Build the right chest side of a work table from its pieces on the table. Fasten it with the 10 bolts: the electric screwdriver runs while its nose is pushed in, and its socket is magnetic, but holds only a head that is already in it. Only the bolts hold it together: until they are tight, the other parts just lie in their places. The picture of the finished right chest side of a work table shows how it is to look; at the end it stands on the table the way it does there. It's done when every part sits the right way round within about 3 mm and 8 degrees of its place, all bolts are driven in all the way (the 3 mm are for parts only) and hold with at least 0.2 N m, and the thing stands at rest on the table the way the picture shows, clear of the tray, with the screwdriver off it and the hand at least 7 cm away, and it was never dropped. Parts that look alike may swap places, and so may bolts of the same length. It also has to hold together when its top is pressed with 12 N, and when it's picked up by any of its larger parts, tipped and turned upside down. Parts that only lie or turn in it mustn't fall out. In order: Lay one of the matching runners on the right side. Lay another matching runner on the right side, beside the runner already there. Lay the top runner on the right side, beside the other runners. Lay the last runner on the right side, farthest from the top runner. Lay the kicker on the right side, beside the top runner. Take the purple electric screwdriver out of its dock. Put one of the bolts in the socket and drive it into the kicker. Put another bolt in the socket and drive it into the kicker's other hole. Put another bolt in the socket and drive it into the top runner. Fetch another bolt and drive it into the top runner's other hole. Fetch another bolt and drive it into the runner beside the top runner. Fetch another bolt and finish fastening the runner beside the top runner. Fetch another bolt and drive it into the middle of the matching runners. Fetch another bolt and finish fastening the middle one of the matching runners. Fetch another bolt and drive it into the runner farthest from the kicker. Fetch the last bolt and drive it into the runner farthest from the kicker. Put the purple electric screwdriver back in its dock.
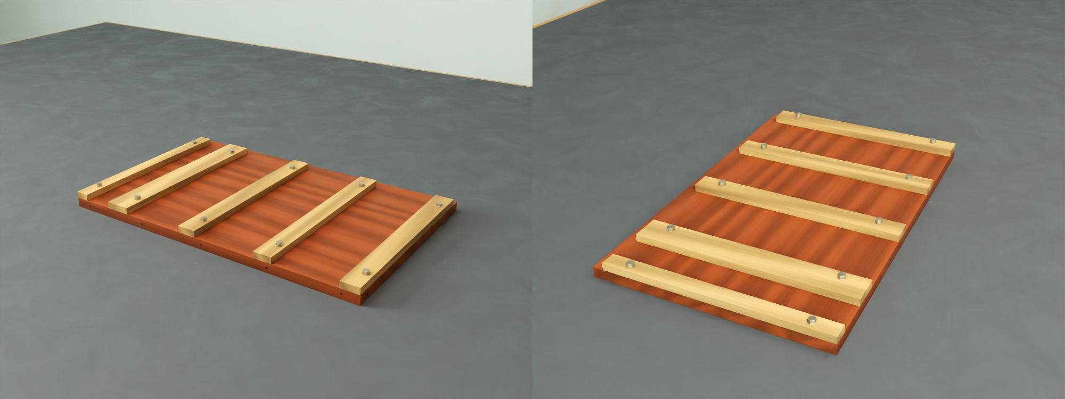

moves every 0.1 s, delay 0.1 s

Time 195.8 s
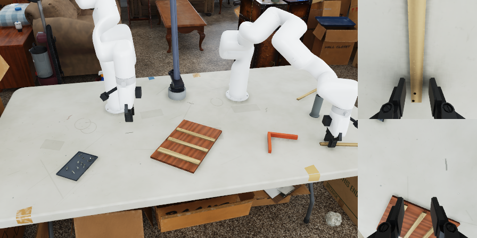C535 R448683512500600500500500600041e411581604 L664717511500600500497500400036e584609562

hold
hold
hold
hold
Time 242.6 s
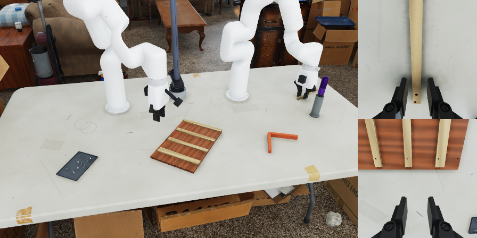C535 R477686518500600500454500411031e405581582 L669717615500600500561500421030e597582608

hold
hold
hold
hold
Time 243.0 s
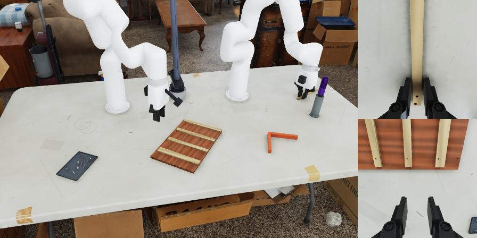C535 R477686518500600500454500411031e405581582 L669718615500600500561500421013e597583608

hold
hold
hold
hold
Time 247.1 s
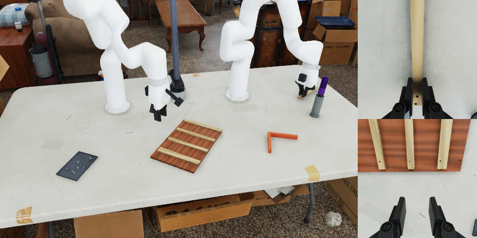C535 R479686518504600503451505413035e406581582 L668714615500600499561500421012e595581613

R519491501508506489500 L487479492497493506500
R523490502511508487500 L483476486495491508500
R531487503516510484500e509500491 L470476478493487514500
R536485504519512482500 L461478469492484517500
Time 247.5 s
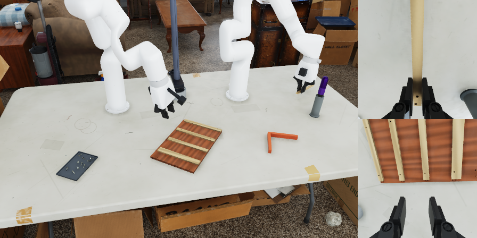C535 R489682519522596516444526421035e407581580 L661705609490599492571501429012e587582636

R537483502521512481500 L457481465492483519500
R537483504522511482500 L457485464493484520500e495505514
R538481503523511482500 L457487464494484521500
R540480502523510482500 L456488464495485521500
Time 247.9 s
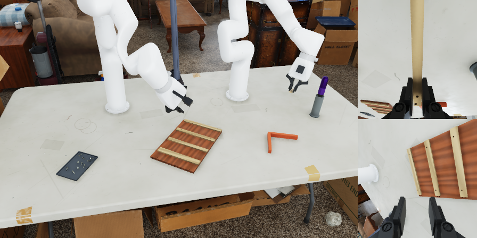C535 R505675520550578538444562445035e421581579 L643697595468592477584516448012e581584647

R543480501524509481500 L453488463495484522500
R538485502525508483500 L453488463496485523500
R535487505525507484500 L456487463496486523500e506502504
R529490505522505487500 L456486463497487523500
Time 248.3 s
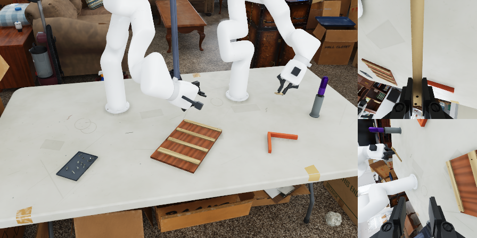C535 R524666521573543553460590483035e450588577 L621692578446575462584545468012e581586650

R523494506516503490500 L456487464498488524500
R517498506510502494500 L454487463499489525500
R512501506505501497500 L455486464500489525500e513499495
R506501503 L457487465500490525500
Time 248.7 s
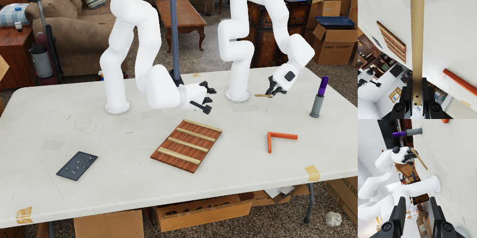C535 R532664524578527556469595498035e455592574 L602686563430553452568571481012e585585649

R502502503501500499500 L456488465501491526500
R500500501 L457488466501492526500
L455488465502493526500e518493467
L456488465502494526500
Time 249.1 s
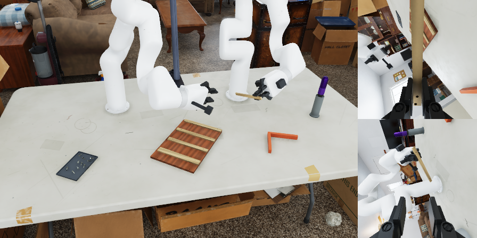C535 R533665524578526556469595499035e455592574 L583680548420526445538592489012e593583638

L457488467503495526500
L459487467503496526500
L458487466502498526500
L461488468502499525500
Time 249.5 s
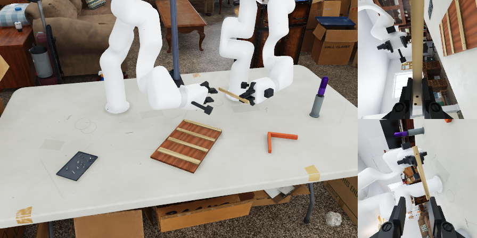C535 R532665524579526556469595499035e455592574 L564675534418498443501600496012e587581608

L466490473502499523500
L472493478501500518500
R500500500 L481496483500500513500
L489497488500500509500
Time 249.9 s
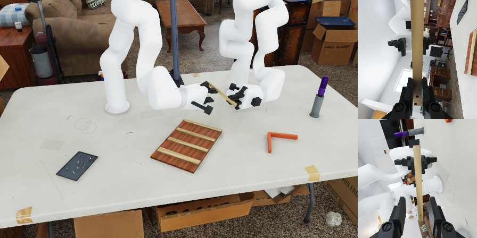C535 R533665524579526556469595499035e455592574 L552671525420478444474597499012e576587588

L492498492500500506500
L495499494
hold
hold
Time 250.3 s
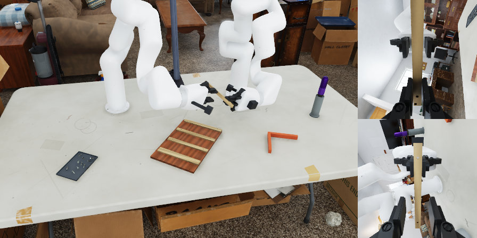C535 R533665524578526556469595499035e455592574 L550670522421474444469595499012e574589585

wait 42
R500500500500500500490
R502501502
R505502505
R508503508
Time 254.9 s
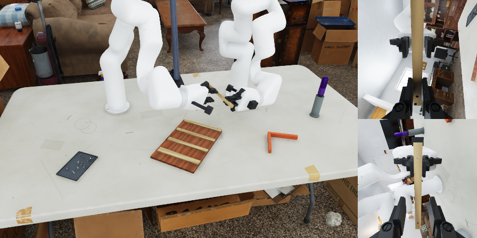C535 R533665525579526556469595499032e455592574 L550670522421474444469595499012e574589585

R508504508e503500506
R508504508
R507503507
R506502505
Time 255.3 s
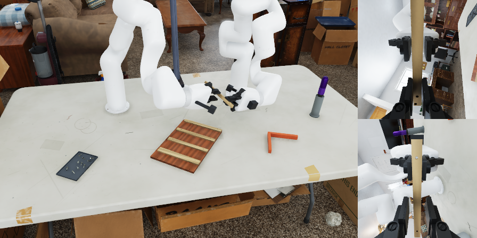C535 R537666528578526556469595499025e456592576 L550670522421474444469595499012e574589585

R505502504
R503501503
R502500501
R501500501
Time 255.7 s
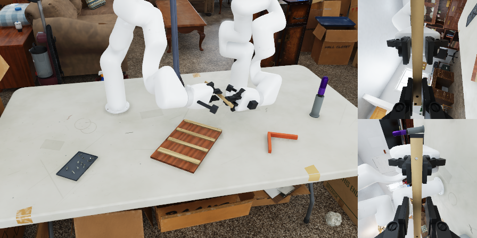C535 R539667530578526556469595499025e456592576 L550670522421474444469595499012e574589585

hold
R500500500499500500475
hold
R500500500
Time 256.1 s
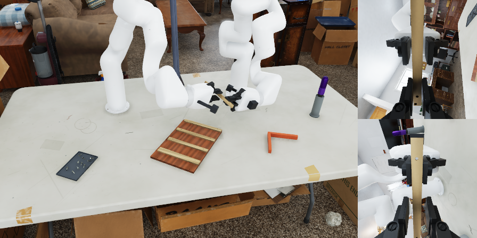C535 R539667530578526556469595498023e456592577 L550670522421474444469595499012e574589585

hold
hold
hold
hold
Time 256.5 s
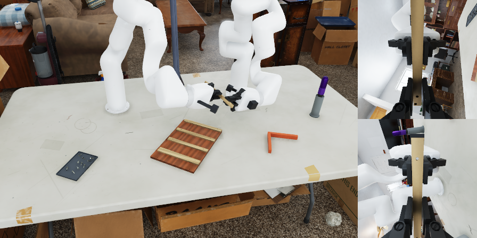C535 R539667530578526556469595498013e456592577 L550670522421474444469595499012e574589585

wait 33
L500500500501500501500
hold
hold
hold
hold
hold
hold
hold
hold
hold
L500500500500500500517
hold
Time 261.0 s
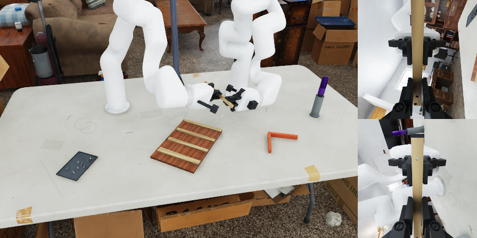C535 R539667530578526556469595498012e456592576 L550670522421474444469595499012e574589585

hold
hold
hold
hold
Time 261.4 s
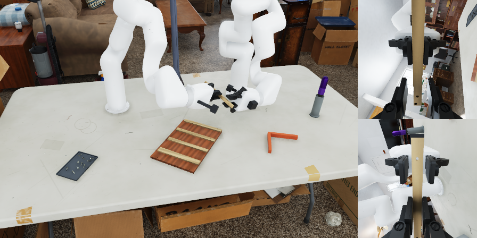C535 R539667530578526556469595498012e456592576 L550670522421474444469595499030e574589585

hold
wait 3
R497500498 L503501502
R493499494499500501500 L509502506
R486501487494499503500 L519504511500499496533
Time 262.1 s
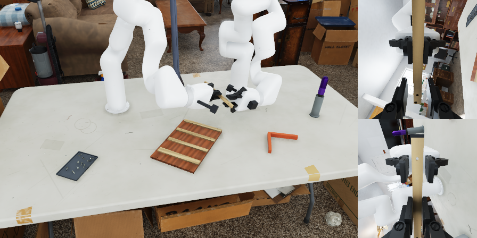C535 R538667529578527556469595498012e456592576 L551671523421474444469595499029e574589585

R479507478487498507500 L529505517499498489500e511493513
R474515471481496511500 L538504520497498481500
R471521468478494514500e506503504 L543502520496499474500
R469525467476493516500 L548499521496500470500
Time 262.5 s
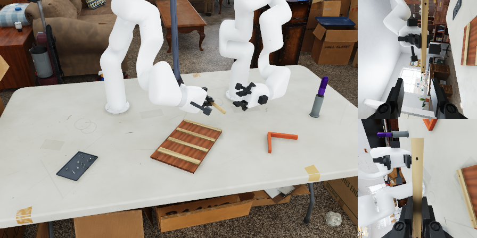C535 R527673518570551550457586473012e456592576 L566672531419492442494600495050e583583599

R468527465475492517500 L550497522497502468500e553498632
R469527465475491517500 L554496519496503466500
R469527466476489518500 L556493516496504465500
R470528466477489519500e521514507 L555492517497506466500
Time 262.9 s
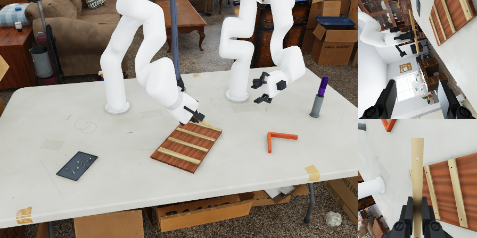C535 R513684503547581535445558440012e461595578 L588671540421525444538592487062e595584642

R471529466478488519500 L553491519497508467500
R473531467479488520500 L550492519498511468500
R472533466480487521500 L552492519499512468500e490502509
R478534473483488519500 L551492519500514470500
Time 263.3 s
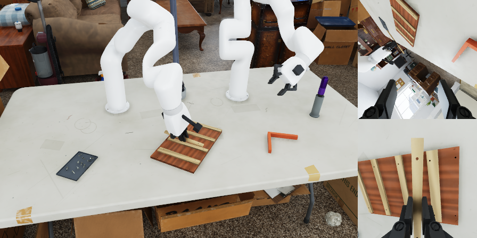C535 R500697488517598513446520418012e471603579 L610668548434558453573564476062e589587651

R483533480487490516500e524527506 L554491520501515471500
R490528489491494510500 L551492520502517472500
R496522496 L553492520503518472500
R498515499 L553492520505519473500e502496489
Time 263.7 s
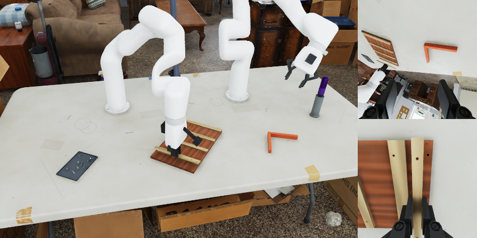C535 R495709482500600501453501412012e478612581 L633664557454582467585531457062e587585649

R500510500500500501500 L552491519506520474500
R501506500 L551491519507520476500
L551491519508521477500
L551492518509521478500
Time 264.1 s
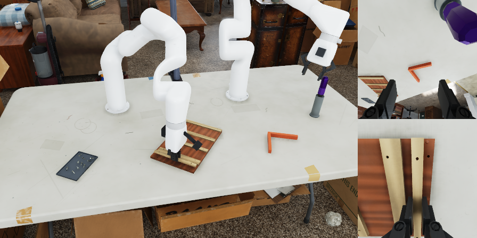C535 R495712482499600501453500412012e479613580 L652662564476595483577508437062e588584645

L543493515509518482500
L534494511508514486500
L525495508506510490500
L514498504504506494500
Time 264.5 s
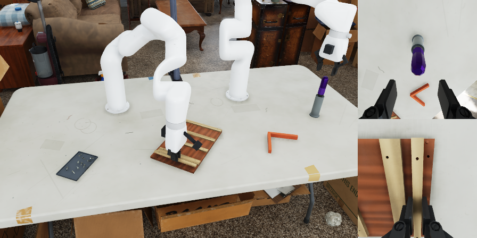C535 R495712482499600501453500412012e479613580 L670659570497600498560500420062e589582637

hold
L501500500501501499500
hold
hold
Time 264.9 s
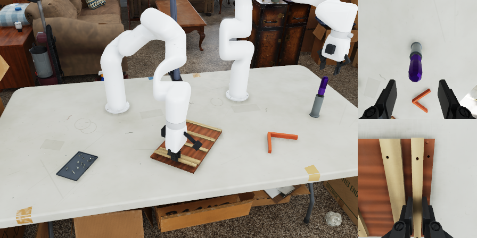C535 R495712482499600501453500412012e479613580 L671658571500600500558500418062e589582637

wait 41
R499501499
R498501497
R497502496
R498501495499500499500
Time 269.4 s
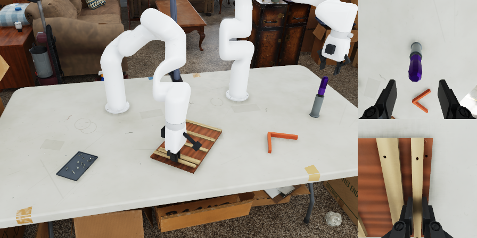C535 R494712481499600501453500412012e479613579 L671658571500600500558500418062e589582637

R498502495
R497502495
R497502496
R499501497
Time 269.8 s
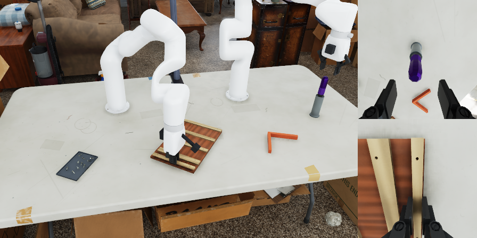C535 R493713479500600500453500412012e479614578 L671658571500600500558500418062e589582637

R500501499
R500502500
R500503500
R500503500
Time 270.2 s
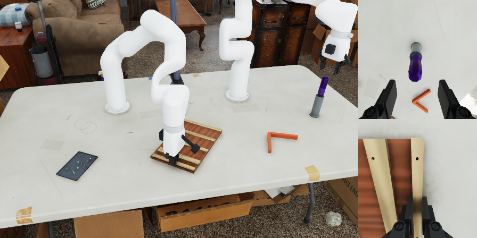C535 R493714479500600500453500412012e479614577 L671658571500600500558500418062e589582637

R500502500
R499502500
R499502500
R499502501
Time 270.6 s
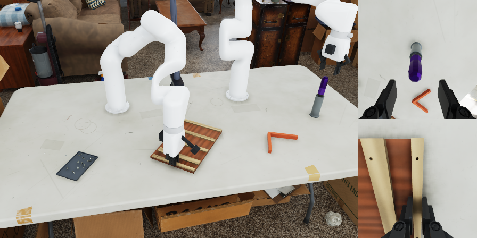C535 R493715479500600500453500412012e479615577 L671658571500600500558500418062e589582637

R499502500
R499503501
R499504501
R499505501
R500500500
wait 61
R499500501500500500514
hold
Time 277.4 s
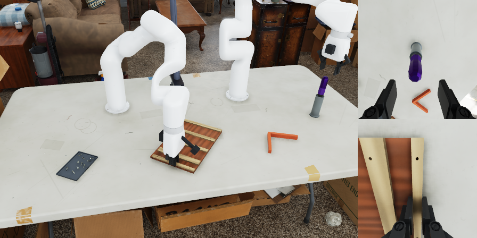C535 R493715479500600500453500412012e479614577 L671658571500600500558500418062e589582637

hold
hold
hold
hold
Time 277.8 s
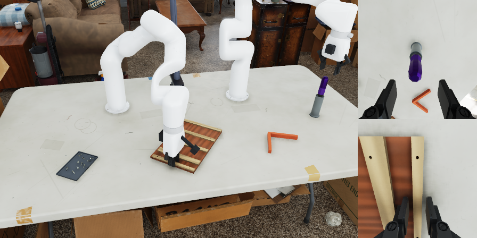C535 R493715479500600500453500412026e479614577 L671658571500600500558500418062e589582637

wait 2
R500497499
R500491499
R495483498500501500540
R484477500500503500540
R470475501500505500540e490485507
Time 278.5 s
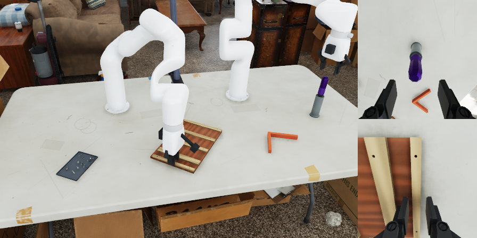C535 R491710479500600500452500412027e477611578 L671659571500600500558500418062e589582637

R458480501500506500540
R450487502501507500540
R445491501500509500540e490488500
R449495502500508500533
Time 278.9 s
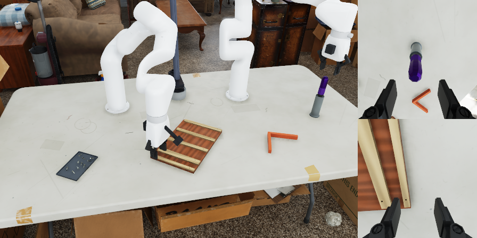C535 R472702479500600500443500417061e472604580 L671658571500600500558500418062e589582637

R450498503501508500500
R446498501500508501500e493494494
R447499502500508501500
R446498501500508500500e493496490
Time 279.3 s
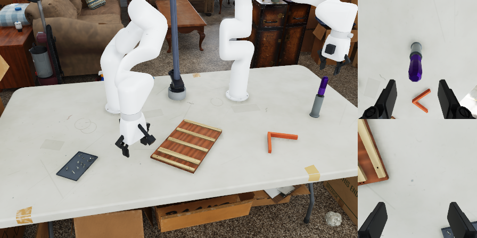C535 R452701480500600500435500424089e469601578 L671658571500600500558500418062e589582637

R443497501500509500500
R445498502500508500500
R446499501500508500500e491498483
R445498500500508500500
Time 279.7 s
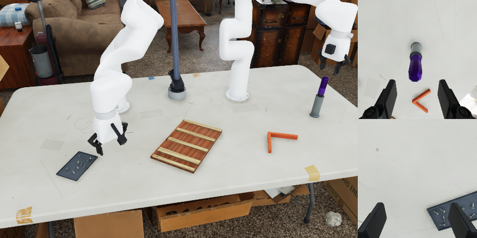C535 R426700481500600500425500433089e464599571 L671658571500600500558500418062e589582637

R446497500500508500500
R449496500500508501500e489500479
R458498500500506501500
R466499500500505500500
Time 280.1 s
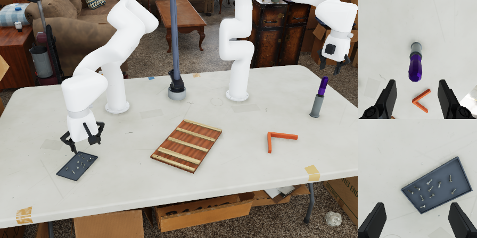C535 R403699482500600500418500443089e459599562 L671658571500600500558500418062e589582637

R475499500500504500500
R488500499
R495500499
hold
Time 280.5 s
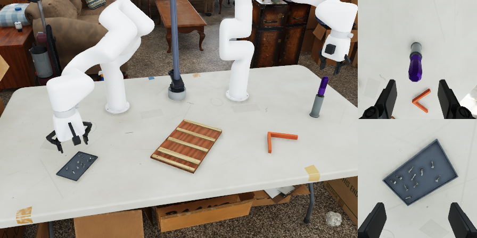C535 R394699482500600500416500446089e456599559 L671658571500600500558500418062e589582637

hold
R500500500
hold
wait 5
Re494495502
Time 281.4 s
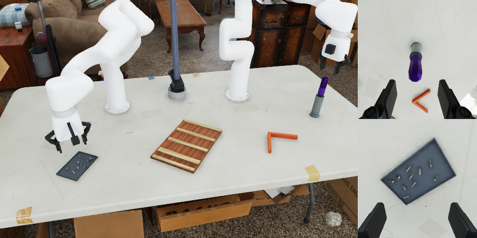C535 R394699482500600500416500446089e456599559 L671658571500600500558500418062e589582637

R500500500500501500500e476482507
R499500501e461473511
Re454473513
Re456479512
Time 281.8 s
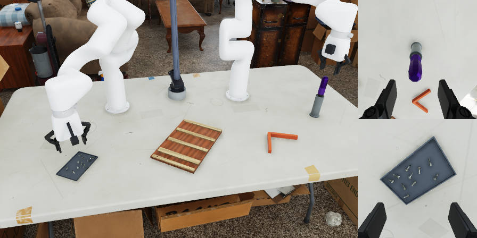C535 R394699482500600500415500447089e446592561 L671659571500600500558500418062e589582637

Re459484510
R500500499e464489509
Re469492507
Re475495507
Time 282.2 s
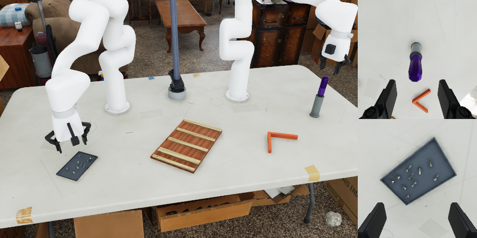C535 R394699482500600501415500447089e426584566 L671659571500600500558500418062e589582636

R500499500e480496506
Re484498505
hold
hold
